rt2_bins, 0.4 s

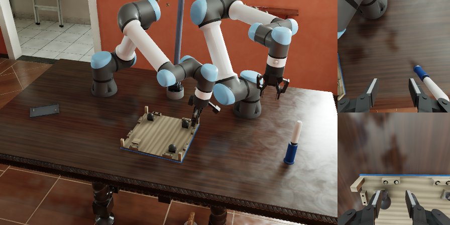R 344 182 90, -1 -19 -98, 100 -7 0, 44. L 329 504 276, 0 0 -100, 9 100 0, 56. Camera 1724 401 1075, -80 -20 -56, -25 97 1

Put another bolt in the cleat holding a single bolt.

0 123 123 109 159 125 131 90 128 128 128 128 128 128 89
